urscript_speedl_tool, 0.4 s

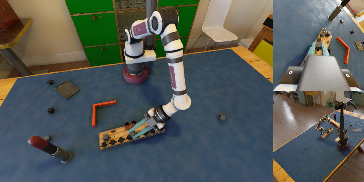R -30 543 213, -75 61 -24, -56 -41 72, 20. Camera 614, -2 77 64, 100 3 0

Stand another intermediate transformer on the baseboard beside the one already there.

speedl(in_tool([0.022, 0.059, 0.072, -0.03, -0.03, 0.70]), a=5)
rq_move(255)
